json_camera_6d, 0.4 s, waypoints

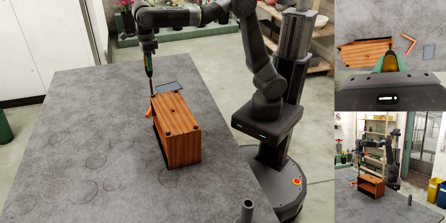R -78 -194 1179, 7 81 59, -25 -55 79, 32. Base. Camera 867, -8 -81 -59
{"arm": {"position": [-0.078, -0.194, 1.179], "rotation": [-0.966, 0.202, -0.165, -0.251, -0.554, 0.794], "gripper": 0.032}, "base": [0.000, 0.000, 0.000]}

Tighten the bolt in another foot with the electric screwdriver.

{"arm": {"position": [-0.088, -0.188, 1.178], "rotation": [-0.956, 0.269, -0.115, -0.252, -0.560, 0.789], "gripper": 0.000}, "base": [0.000, 0.000, 0.000]}
